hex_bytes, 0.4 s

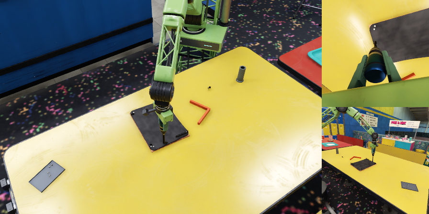R -19 1056 842, -1 100 -1, -46 0 89, 36. Base. Camera 1971, -2 73 68, 100 3 0

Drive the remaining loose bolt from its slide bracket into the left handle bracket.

803801816800800800FFF800800800
